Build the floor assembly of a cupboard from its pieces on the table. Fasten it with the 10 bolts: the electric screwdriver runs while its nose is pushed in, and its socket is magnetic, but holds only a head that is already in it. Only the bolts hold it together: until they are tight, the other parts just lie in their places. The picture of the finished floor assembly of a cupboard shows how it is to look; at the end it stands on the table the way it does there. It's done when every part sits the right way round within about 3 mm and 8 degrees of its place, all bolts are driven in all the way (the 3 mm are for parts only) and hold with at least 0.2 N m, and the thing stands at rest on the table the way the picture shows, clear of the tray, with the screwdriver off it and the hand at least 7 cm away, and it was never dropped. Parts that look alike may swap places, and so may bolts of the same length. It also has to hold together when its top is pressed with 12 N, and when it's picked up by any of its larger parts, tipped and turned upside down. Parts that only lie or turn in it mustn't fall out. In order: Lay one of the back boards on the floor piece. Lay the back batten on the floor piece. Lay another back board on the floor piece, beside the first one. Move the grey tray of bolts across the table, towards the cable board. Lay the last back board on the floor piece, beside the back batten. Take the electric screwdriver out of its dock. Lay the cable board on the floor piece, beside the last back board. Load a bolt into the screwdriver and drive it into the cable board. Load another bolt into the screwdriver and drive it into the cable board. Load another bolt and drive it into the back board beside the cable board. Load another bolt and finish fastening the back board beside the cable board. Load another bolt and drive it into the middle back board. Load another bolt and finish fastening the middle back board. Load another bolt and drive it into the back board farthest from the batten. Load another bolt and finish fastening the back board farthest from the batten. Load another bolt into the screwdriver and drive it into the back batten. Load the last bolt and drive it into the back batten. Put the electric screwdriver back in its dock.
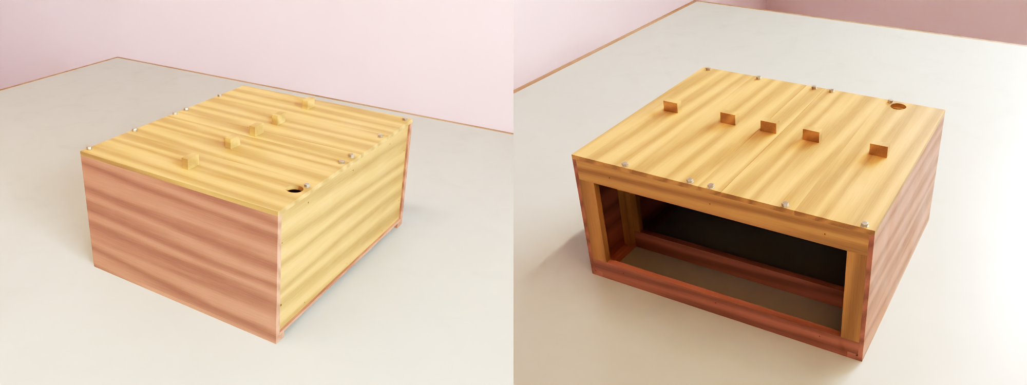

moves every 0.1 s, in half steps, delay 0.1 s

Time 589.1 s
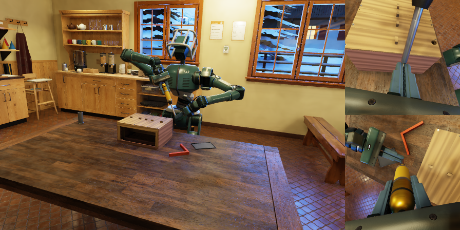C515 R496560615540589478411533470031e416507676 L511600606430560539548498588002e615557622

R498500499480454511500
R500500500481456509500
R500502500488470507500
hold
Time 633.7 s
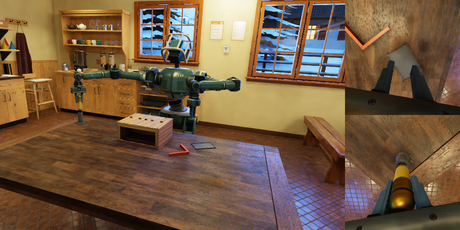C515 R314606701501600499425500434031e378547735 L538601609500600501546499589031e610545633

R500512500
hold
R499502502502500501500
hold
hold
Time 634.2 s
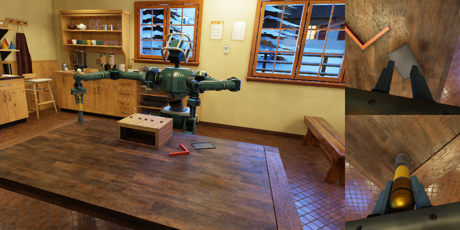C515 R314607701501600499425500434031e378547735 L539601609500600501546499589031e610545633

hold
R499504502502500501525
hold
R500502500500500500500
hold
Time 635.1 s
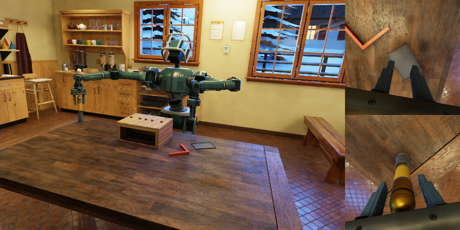C515 R314608701501600500425500434056e378548735 L539601609500600501546499589031e610545633

R500464500500500500508
R500444500
R500432500500500500512
R500424500
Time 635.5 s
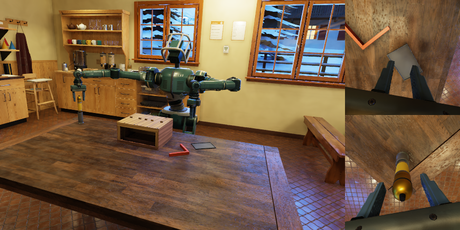C515 R314597701501600499425500434068e378545735 L539601609500600501546499589031e610545633

R501426498
R501444498
R500466500
R499484502
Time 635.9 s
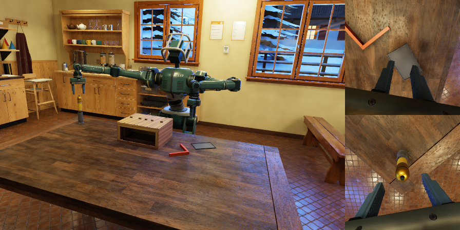C515 R314585701501600499425500434068e379541733 L539601609500600501546499589031e610545633

R500496500500500500505
hold
hold
R500500500500500500497
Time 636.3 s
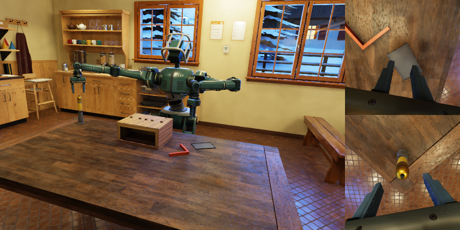C515 R314584701501600499425500434073e379541733 L539601609500600501546499589031e610545633

hold
hold
hold
hold
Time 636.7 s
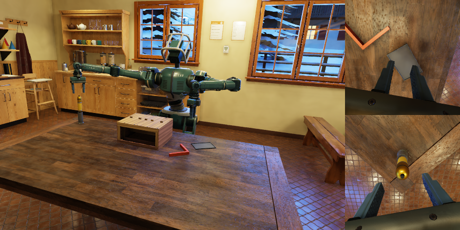C515 R314584701501600499425500434070e379541733 L539601609500600501546499589031e610545633

hold
hold
hold
hold
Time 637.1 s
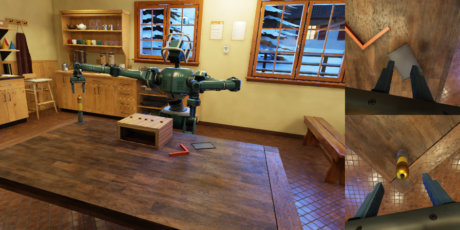C515 R314584701501600499425500434070e379541733 L539601609500600501546499589031e610545633

hold
hold
hold
hold
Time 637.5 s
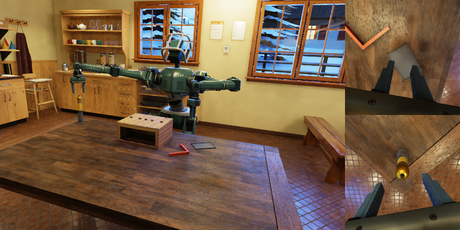C515 R314584701501600499425500434070e379541733 L539601609500600501546499589031e610545633

done
